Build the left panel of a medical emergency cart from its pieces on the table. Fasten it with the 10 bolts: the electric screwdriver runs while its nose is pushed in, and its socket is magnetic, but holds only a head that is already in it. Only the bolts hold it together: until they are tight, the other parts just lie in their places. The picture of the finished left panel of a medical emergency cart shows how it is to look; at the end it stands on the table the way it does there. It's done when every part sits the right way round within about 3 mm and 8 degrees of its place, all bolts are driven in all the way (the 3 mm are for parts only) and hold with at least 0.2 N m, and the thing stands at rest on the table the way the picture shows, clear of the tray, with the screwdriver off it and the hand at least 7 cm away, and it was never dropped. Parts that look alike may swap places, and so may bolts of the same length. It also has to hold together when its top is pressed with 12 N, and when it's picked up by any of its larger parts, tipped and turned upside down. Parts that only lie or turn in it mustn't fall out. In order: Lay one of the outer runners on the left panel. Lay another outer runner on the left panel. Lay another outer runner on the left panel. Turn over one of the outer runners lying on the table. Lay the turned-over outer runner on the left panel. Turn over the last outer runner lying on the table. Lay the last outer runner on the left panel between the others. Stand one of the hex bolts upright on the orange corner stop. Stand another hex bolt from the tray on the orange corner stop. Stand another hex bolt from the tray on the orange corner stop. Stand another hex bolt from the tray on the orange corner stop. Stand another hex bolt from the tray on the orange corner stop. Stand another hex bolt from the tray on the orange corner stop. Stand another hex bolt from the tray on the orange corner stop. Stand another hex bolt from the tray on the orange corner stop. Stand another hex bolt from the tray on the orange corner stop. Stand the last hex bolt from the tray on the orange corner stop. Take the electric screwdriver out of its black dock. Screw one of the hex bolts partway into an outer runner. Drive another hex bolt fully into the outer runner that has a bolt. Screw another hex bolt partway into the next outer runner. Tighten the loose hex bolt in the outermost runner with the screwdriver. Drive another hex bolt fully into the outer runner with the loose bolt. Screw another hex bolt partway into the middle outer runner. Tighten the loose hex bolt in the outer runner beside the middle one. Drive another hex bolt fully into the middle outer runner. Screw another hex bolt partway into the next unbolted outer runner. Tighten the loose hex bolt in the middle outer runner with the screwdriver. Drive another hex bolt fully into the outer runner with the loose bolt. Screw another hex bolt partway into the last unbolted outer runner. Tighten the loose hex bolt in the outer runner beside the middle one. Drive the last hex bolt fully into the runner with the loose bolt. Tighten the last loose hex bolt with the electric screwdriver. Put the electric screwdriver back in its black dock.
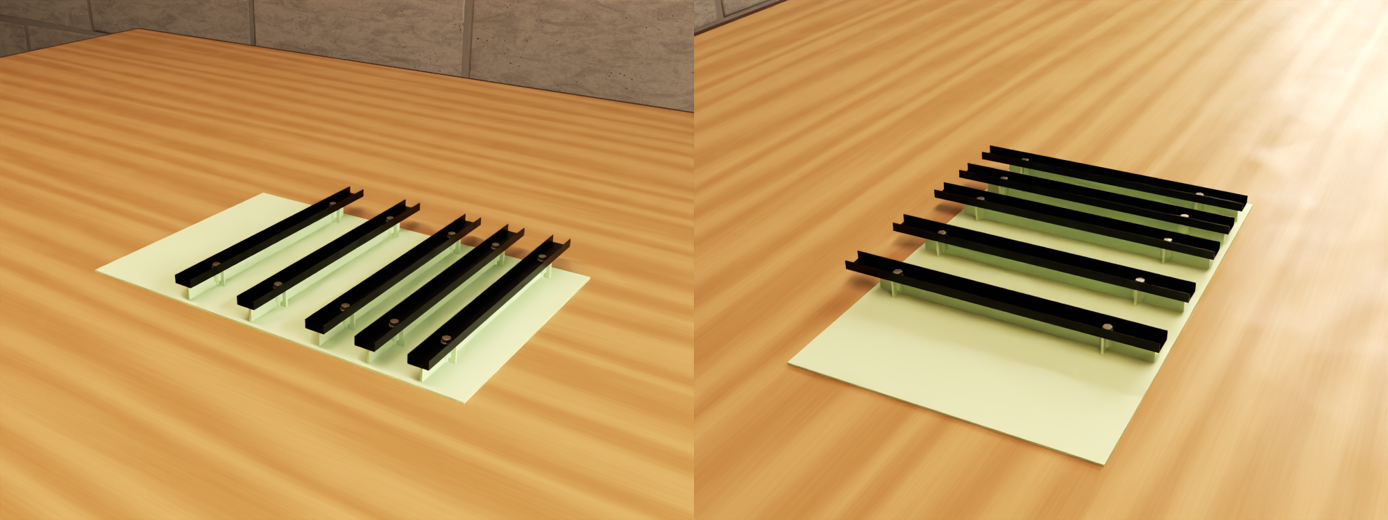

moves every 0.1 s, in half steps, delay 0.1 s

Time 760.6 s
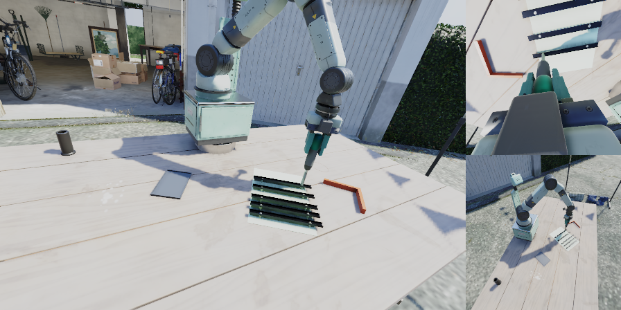C528 R575572403499600500401499515034e538452441

hold
hold
hold
hold
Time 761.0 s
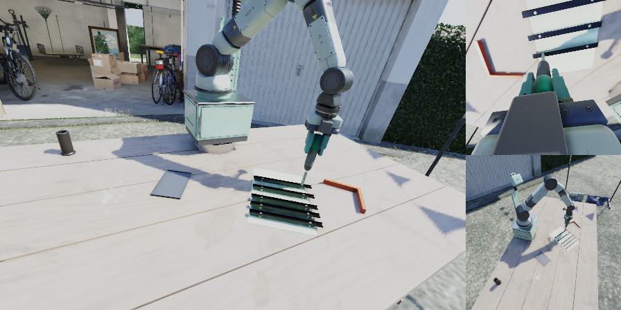C528 R575573403499600500401499515034e539452441

hold
hold
hold
hold
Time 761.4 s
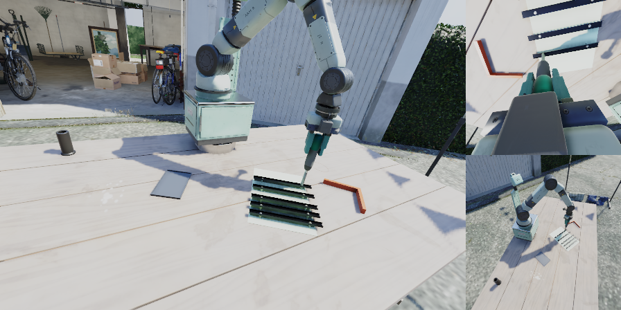C528 R575573403499600500401499515034e539452441

R499506502
R499508502
hold
hold
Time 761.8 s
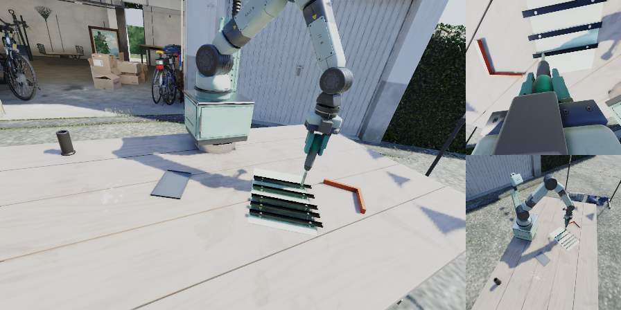C528 R575573403499600499401499514034e539452441

hold
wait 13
R504502500501500503500
R513498500501500507500
R519500498500500513500
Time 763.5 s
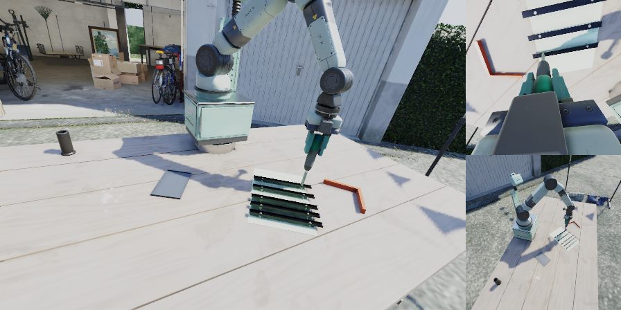C528 R575572403498600500401498515034e539452441

R524502496503500517500
R527506496504500520500
R529508496504500522500
R530510497504500524500
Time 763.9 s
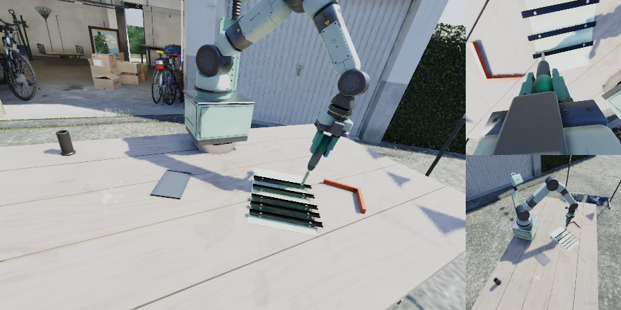C528 R581572402481598502403481515034e549462443

R530510497504500524500
R529510496503500521500
R524510496504500520500
R522510496503500517500
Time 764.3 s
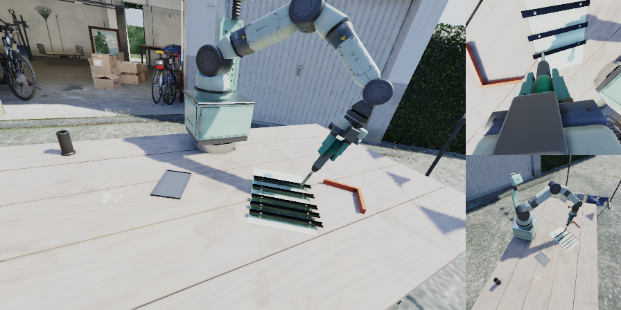C528 R587574401463593505408463514034e558476441

R518508496501500512500
R511504496501500507500
R505500498
R503496499
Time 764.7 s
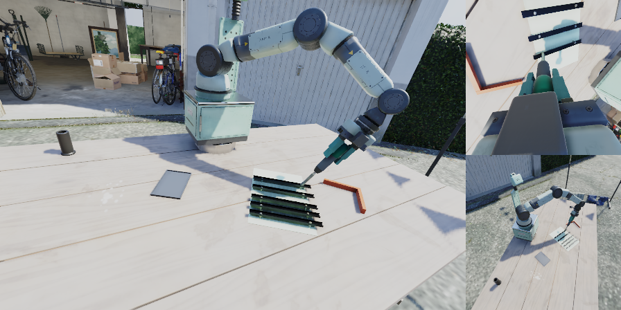C528 R590575401455589507412454514034e561483440

R503492499
R503492499
hold
hold
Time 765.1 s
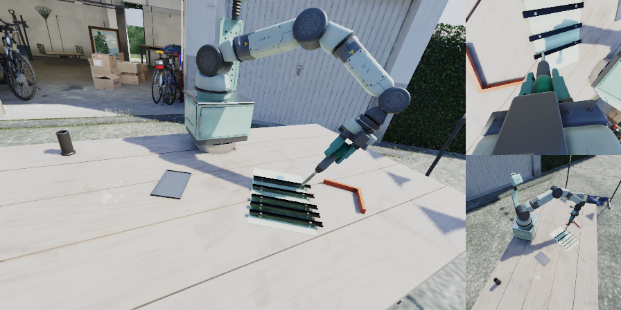C528 R591575401455589506412455514034e561482440

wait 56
R497484501499500497500
R490464502499500493500
R466456505498500486500
R435458510496500476500
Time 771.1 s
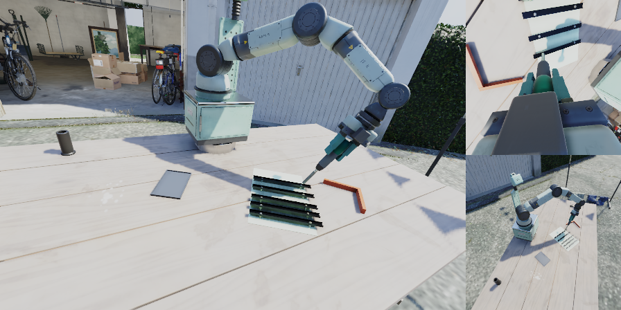C528 R590571401458591506411458514034e559478441

R413468512496500473500
R402478513496500476500
R397488513497498479500
R396494515497498479500
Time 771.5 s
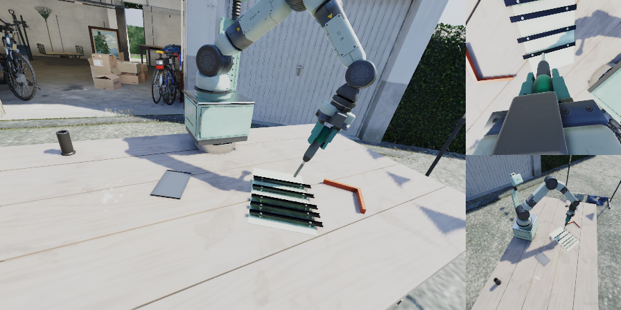C528 R570564404478598502403478515034e539449446

R400496517499500479500
R408498519498500481500
R419500518497500483500
R435504514498500486500
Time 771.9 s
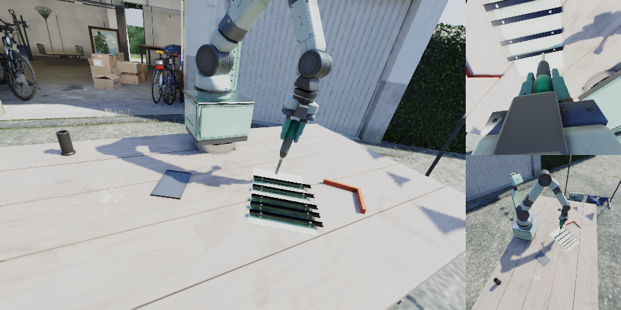C528 R551564407493600500401493514034e526440446

R454512511
R470518505501500498500
R486516502
R496514500
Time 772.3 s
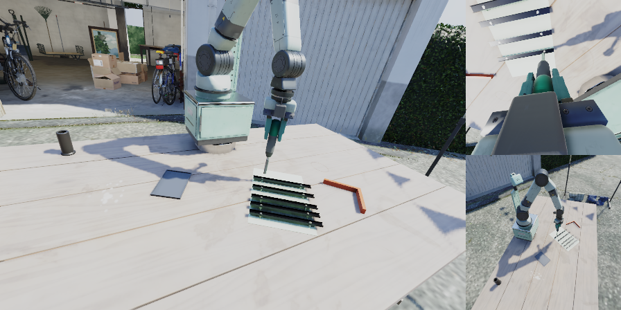C528 R539567409500600499401500514034e518438443

R501510498
R501504498
hold
hold
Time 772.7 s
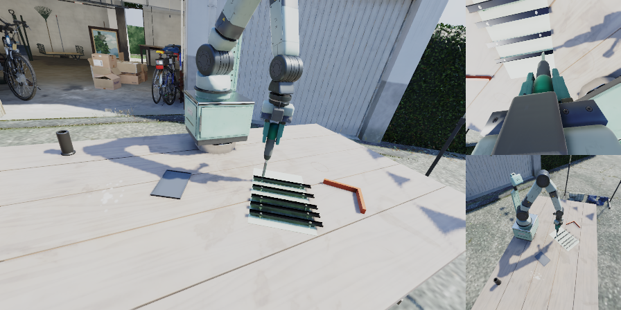C528 R539569409500600499401500514034e519438442

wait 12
R500500500
R499504497
R500506496501500503500
R501506498
R500502500
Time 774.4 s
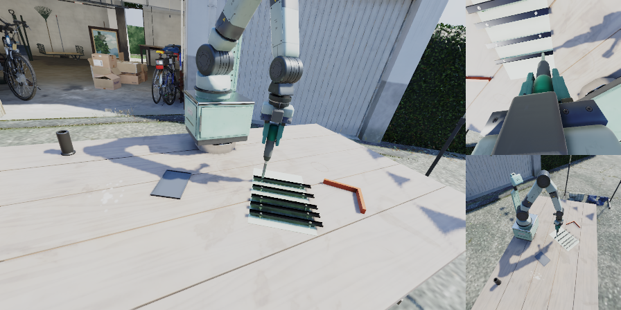C528 R539570409499600499401499514034e520439441

hold
hold
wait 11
R500502500
R500506500
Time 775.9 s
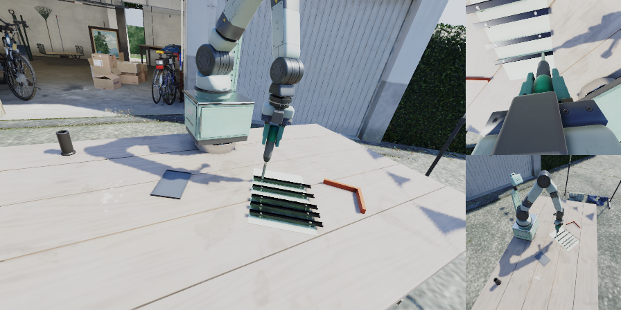C528 R539571409499600499401499514034e521440441

R500506500
hold
hold
hold
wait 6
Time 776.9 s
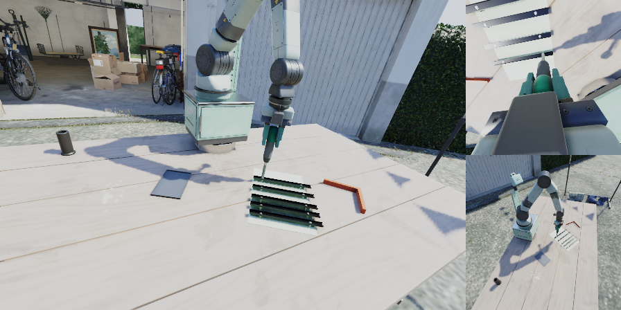C528 R539571409498600500401498514034e521440440

R500506500
R500510500
R500512500
hold
R500508500
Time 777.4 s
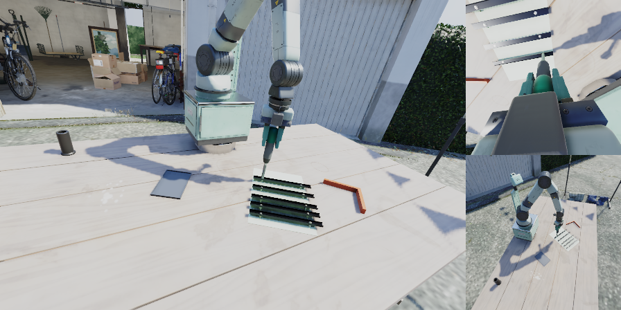C528 R539572409499600500401499514034e521441440

hold
hold
hold
hold
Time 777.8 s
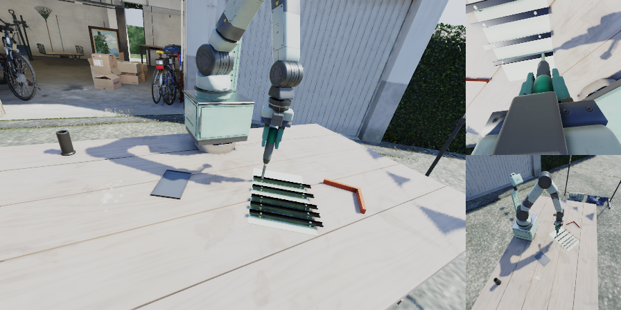C528 R539573408498600500401498514034e521441440

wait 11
R502506501
R507500499500500504500
R514496498502500510500
R520500496502500514500
R525504495502500519500
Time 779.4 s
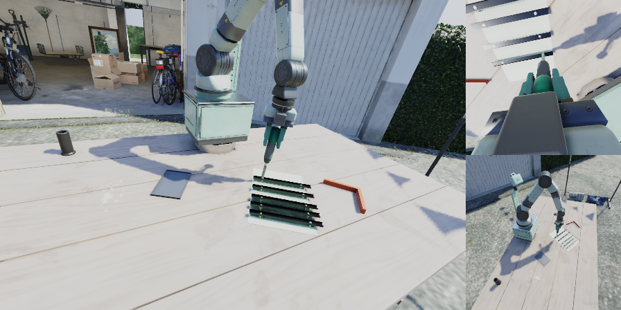C528 R541572408492600501401492514034e527443442

R530506493503500521500
R535508493504500524500
R535508493502500523500
R532510494502500523500
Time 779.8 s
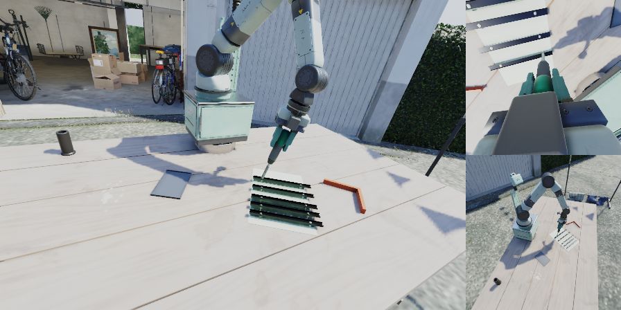C528 R547573407476597504404475514034e537449444

R530510495501498521500
R525510495501498516500
R518510496500500513500
R514508498499500511500
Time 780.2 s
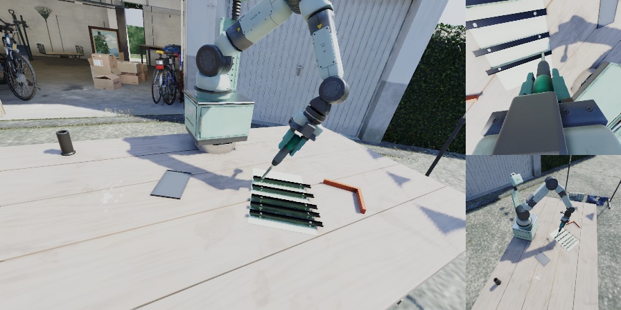C528 R553575406457590507411457513034e549460444

hold
R502500501
R502496501
R504494500
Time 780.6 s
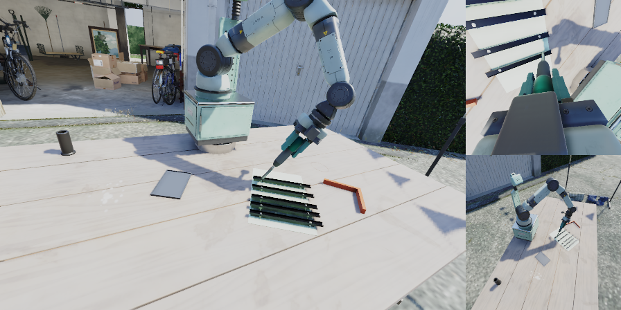C528 R555575406454589507412453513034e550461445

hold
hold
hold
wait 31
R500492500
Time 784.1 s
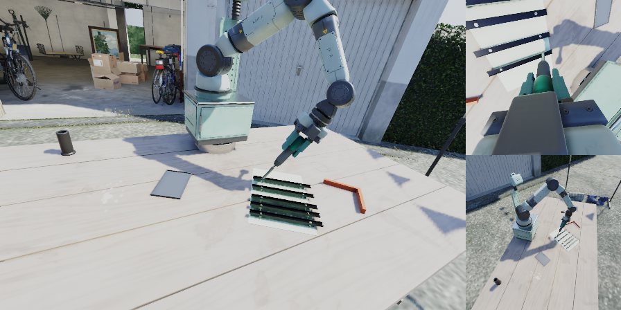C528 R555575406455589506412454513034e550461445

R503474499
R501452494
R487432480497504496500
R469422464496508491500
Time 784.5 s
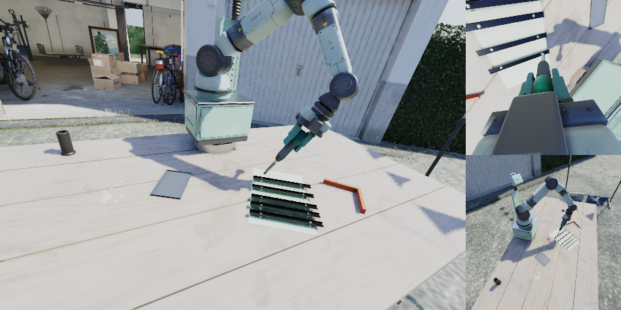C528 R555568405455589506412455513034e548458446

R450432448496508491500
R436446436496506491500
R425464436496506494500
R422476436496506494500
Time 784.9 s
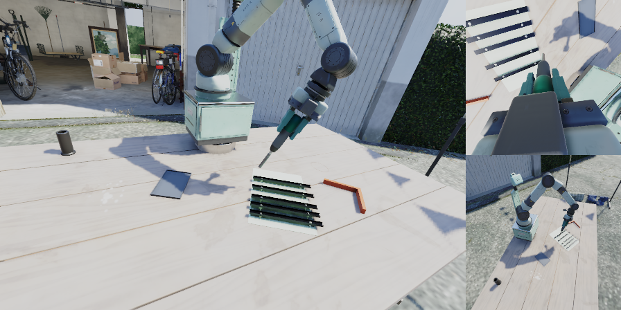C528 R541554391463593505410462520034e533446443

R417480438496506494500
R416482445498504495500
R413482445497504496500
R410482448497504496500
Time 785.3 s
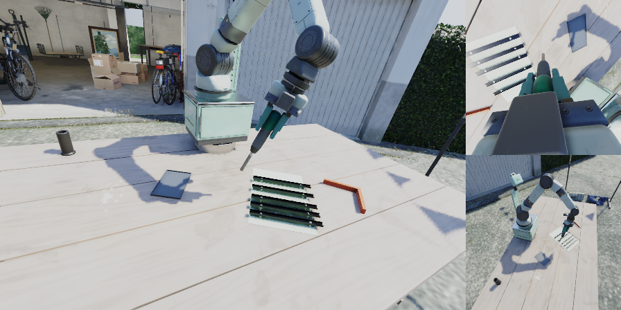C528 R524550380467594505409467524034e526444438

R410486453498504495500
R405486457498504495500
R403486462497504496500
R400488468497504496500
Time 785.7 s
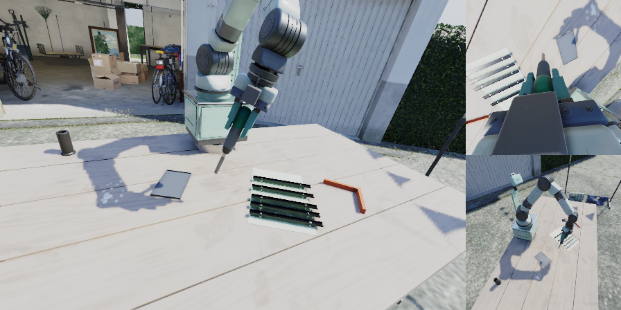C528 R501547369471596504408471528034e514442432

R395488472497504496500
R397488478497504496500
R395490486497504496500
R393490491498504495500
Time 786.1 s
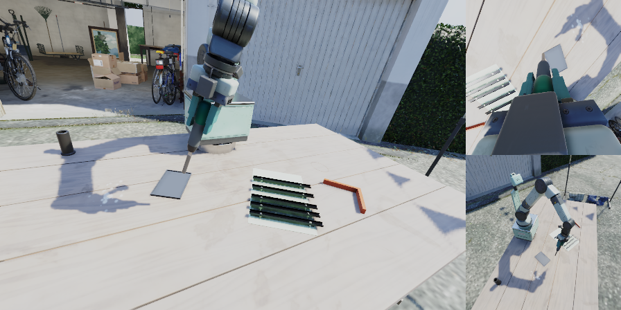C528 R477545364474597503408475531034e503440428

R398492498498504495500
R394492503
R396496506499502497500
R395496508497504496500
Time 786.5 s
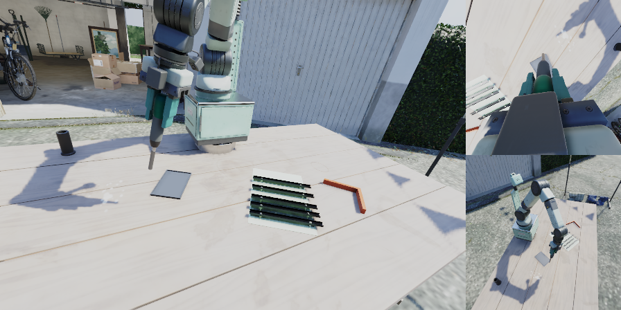C528 R454544365478597503408478534034e491440426

R397496513497504496500
R394492521499504497500
R399492528499504497500
R402494536499504497500
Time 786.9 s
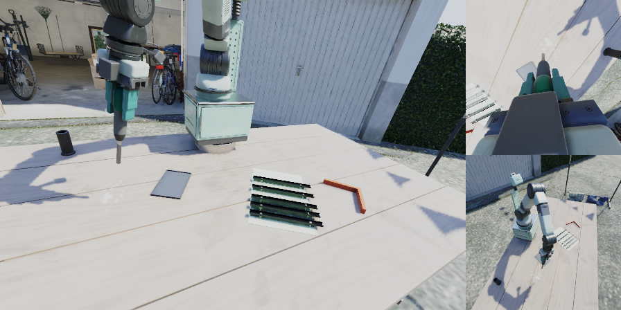C528 R431543369481598502409481537034e479440425

R402496538498504495500
R404494539
R401492546499504497500
R404492548499504497500
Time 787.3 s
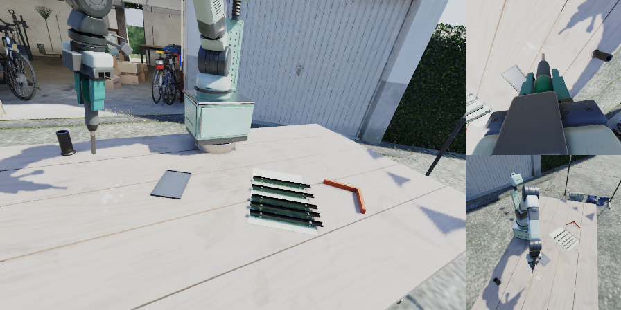C528 R409542379484599502409485539034e467440427

R406494549497504496500
R405496551498504495500
R411498554
R416498556499504497500
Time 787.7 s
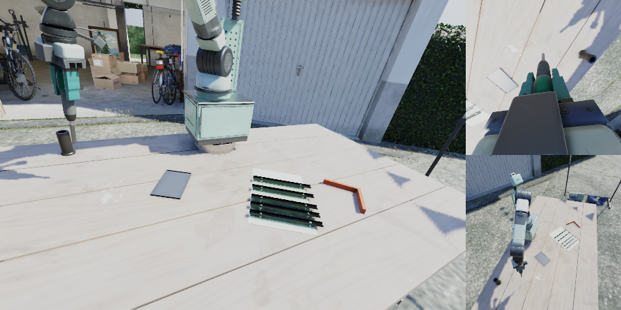C528 R391541389487599501410488542034e458442429

R416498561499504497500
R419496564500504496500
R421496568498504495500
R424496572498504495500
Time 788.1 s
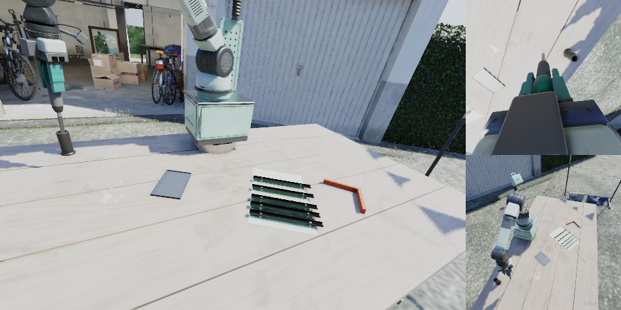C528 R373541403491600501411491544034e446445432

R428500578500504496500
R428502580500506496500
R436502575498506495500
R445502566498506495500
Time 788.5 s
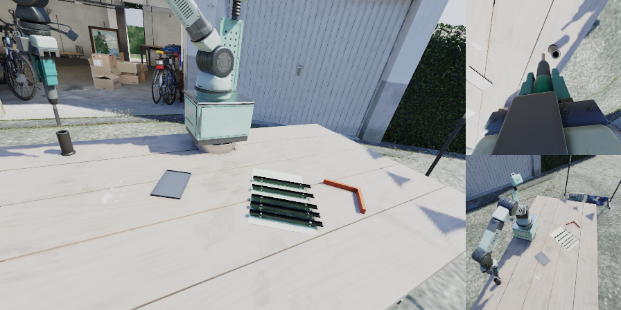C528 R355542422496600500412496548034e431450440

R460506549498504495500
R472514533500504496500
R486536515
R496556504e482526487
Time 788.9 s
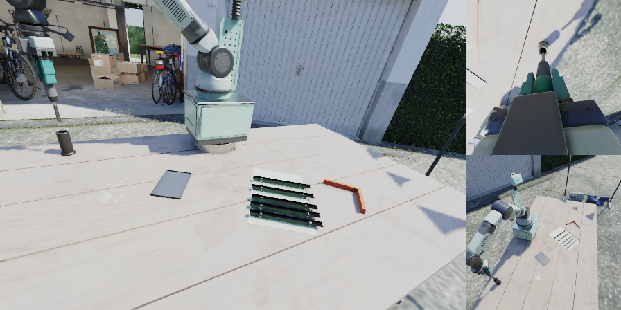C528 R349546430499600499414499551034e423455442

R502564501
R504560502
R504544500
R501530498
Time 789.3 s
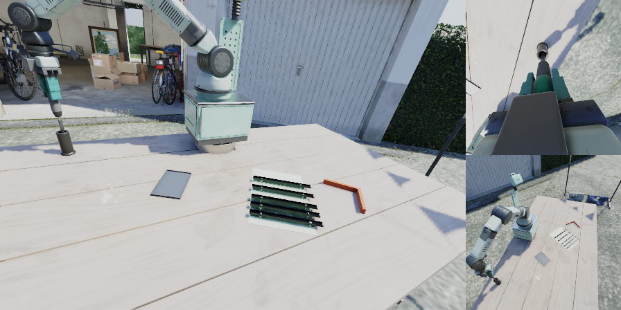C528 R349559430499600499414499551034e420460440

R499522497
R498518499
R500510500
hold
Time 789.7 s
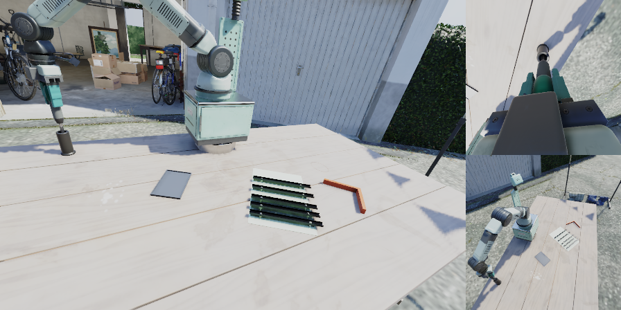C528 R349563429499600499414499551034e419462439

hold
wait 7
R500508500
R498524499
R498534499
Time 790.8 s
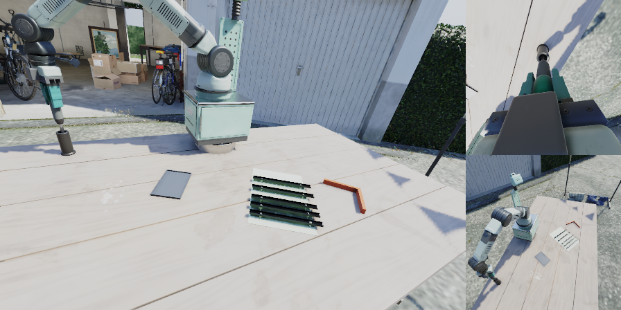C528 R349564429499600499414499551034e419462439

R498534499
R498526499
R499520497
R501514498
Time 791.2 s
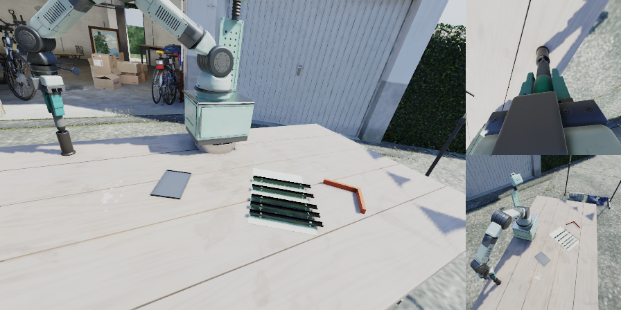C528 R349572429499600499414499551034e416467438

R503510499
R502506501
hold
hold
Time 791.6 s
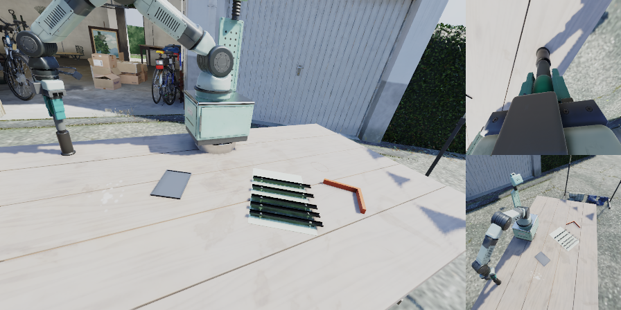C528 R349574429499600499414499551034e415467438

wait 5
R500502500500500500520
hold
hold
hold
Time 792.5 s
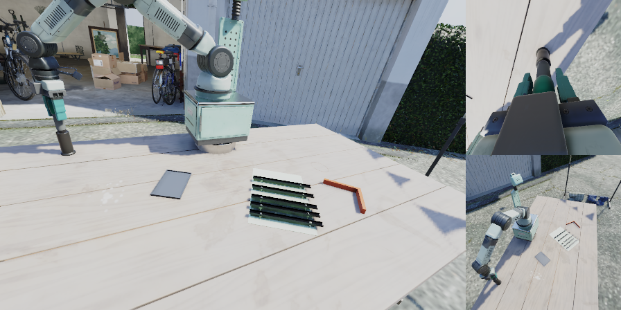C528 R349574429499600499414499551054e415468438

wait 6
R500494500
R500480500
R499464502
R499446502
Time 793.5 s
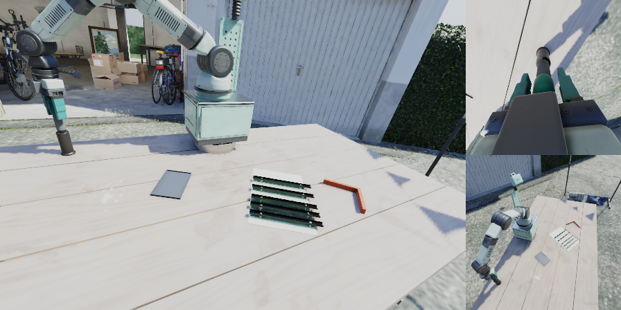C528 R349572429499600499414499551054e416467438

R501438498
R501444498
R503458499
R500466500
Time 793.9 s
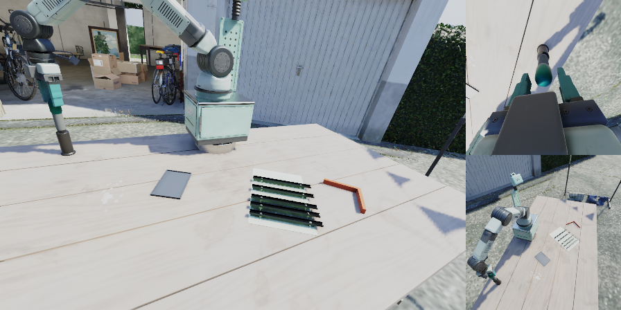C528 R349560429499600499414499551054e420461440

R500476500
R501482498
R502488496
R501492498
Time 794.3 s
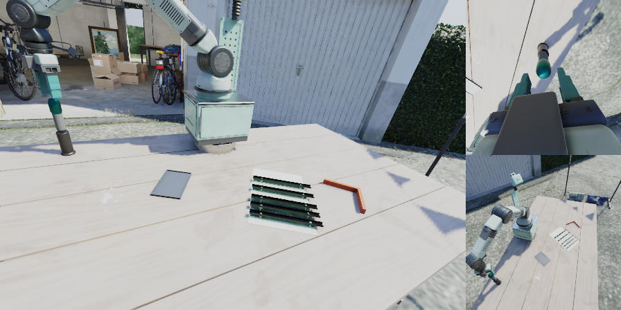C528 R349554429499600499414499551054e422458441

R500494500
hold
hold
hold
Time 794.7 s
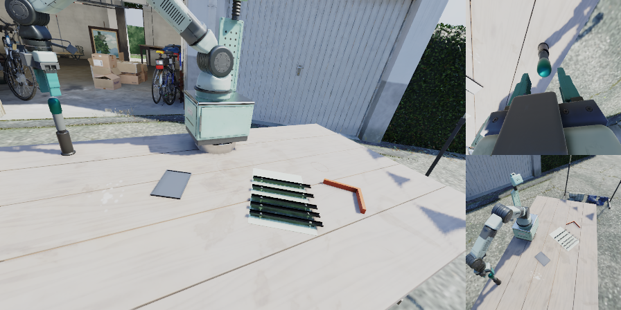C528 R349553429499600499414499551054e422457441

hold
hold
hold
hold
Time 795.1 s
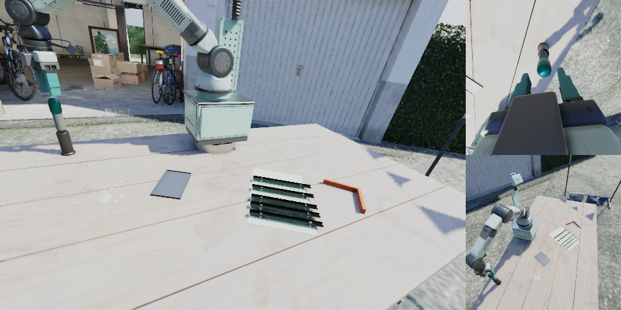C528 R349553429499600499414499551054e422457441

hold
hold
hold
hold
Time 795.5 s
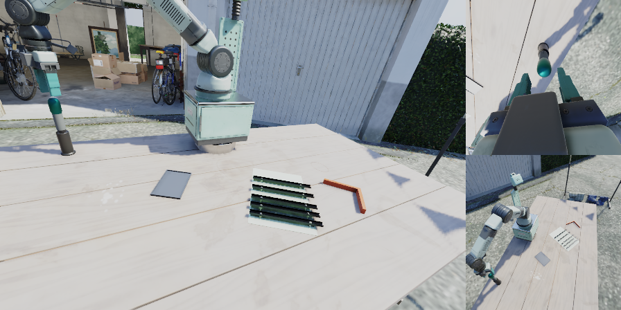C528 R349553429499600499414499551054e422457441

done
